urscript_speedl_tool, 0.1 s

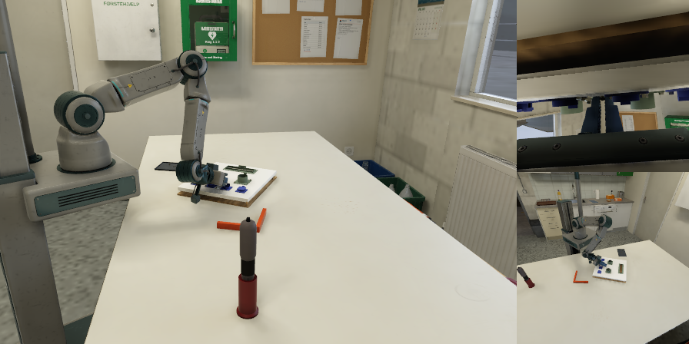R -122 523 1341, 41 43 80, -89 0 45, 6. Base. Camera 569, 1 34 94, 100 -2 0

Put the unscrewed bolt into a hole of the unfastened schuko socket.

speedl(in_tool([-0.014, 0.000, -0.006, 0.00, 0.00, 0.00]), a=5)
rq_move(254)
set_base([0.000, 0.000, 0.00])
